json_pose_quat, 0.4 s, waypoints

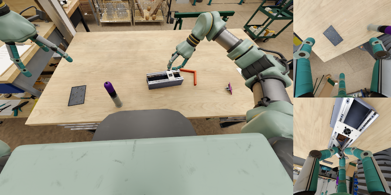R 535 -175 148, -7 45 -89, -100 -5 6, 22, tips 0 -20 147, 14 8 145, -18 11 146. L 430 372 305, 0 0 -100, 0 -100 0, 142, tips 0 82 147, 71 -41 147, -71 -41 147. Base. Camera 92 -2 569, 49 -2 -87, -5 -100 0
{"right": {"position": [0.535, -0.175, 0.148], "rotation": [0.138, -0.701, 0.674, 0.187], "gripper": 0.022, "thumb": [0.000, -0.020, 0.147], "index": [0.014, 0.008, 0.145], "middle": [-0.018, 0.011, 0.146]}, "left": {"position": [0.430, 0.372, 0.305], "rotation": [0.000, -1.000, 0.001, 0.001], "gripper": 0.142, "thumb": [0.000, 0.082, 0.147], "index": [0.071, -0.041, 0.147], "middle": [-0.071, -0.041, 0.147]}, "base": [0.000, 0.000, 0.000]}

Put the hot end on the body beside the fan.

{"right": {"position": [0.536, -0.212, 0.128], "rotation": [0.166, -0.824, 0.521, 0.148], "gripper": 0.018, "thumb": [0.000, -0.018, 0.146], "middle": [-0.016, 0.008, 0.145]}}
